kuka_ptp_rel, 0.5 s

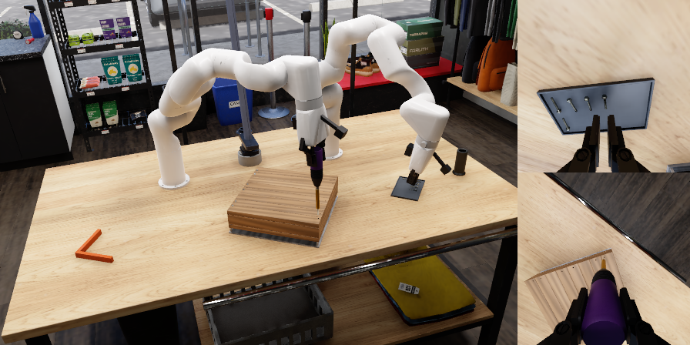R joints 31 40 10 49 -7 84 2, 607 65 308, 10 8 -99, 60 -80 0, 36. L joints -19 15 -6 127 6 50 11, 447 501 58, -16 -14 -98, 66 -75 0, 9. Camera 1753 -376 946, -85 20 -49, 26 96 -6

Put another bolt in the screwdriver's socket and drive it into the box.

R: PTP_REL {A1 -0.02, A2 0.56, A3 -0.04, A4 -0.12, A5 -0.04, A6 -0.44, A7 -0.07}
R: GRIP(0.0)
L: GRIP(9.4)
